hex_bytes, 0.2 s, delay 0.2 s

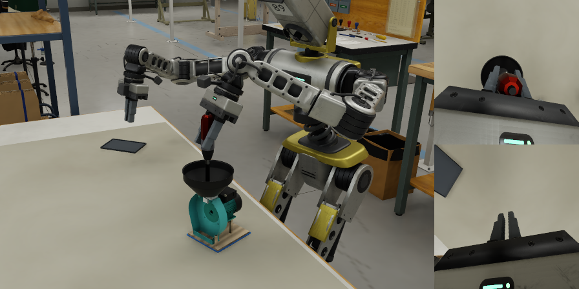R -286 532 1525, -15 98 -14, 67 0 -74, 9. L -30 441 1095, -43 88 -22, -46 0 89, 30. Base. Camera 724, 0 38 93, 100 -1 0

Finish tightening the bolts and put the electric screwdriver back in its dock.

800800800800800800E9F81C82B83A800800800FFA800800800
